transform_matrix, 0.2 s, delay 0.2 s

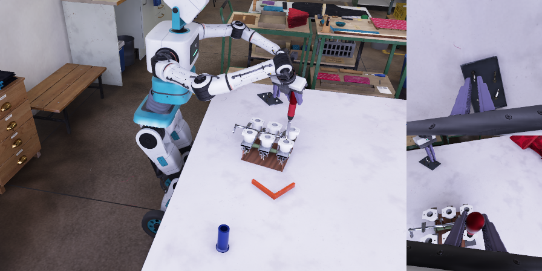R 635 -293 336, 31 53 -79, 86 -50 0, 34. L 581 333 38, 0 0 -100, -89 -46 0, 15. Base. Camera 501 -1699 1041, -15 82 -55, 98 19 2
right matrix: 0.400 0.864 0.306 0.635 0.681 -0.504 0.532 -0.293 0.614 -0.005 -0.789 0.336; gripper: 0.034
left matrix: 0.457 -0.890 -0.004 0.581 -0.890 -0.457 -0.001 0.333 -0.001 0.004 -1.000 0.038; gripper: 0.015
base: 0.000 0.000 0.000

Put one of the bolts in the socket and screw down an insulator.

right matrix: 0.394 0.868 0.301 0.636 0.684 -0.496 0.535 -0.293 0.614 -0.005 -0.789 0.323; gripper: 0.000
left matrix: 0.457 -0.890 -0.003 0.581 -0.890 -0.457 -0.001 0.333 -0.001 0.003 -1.000 0.038
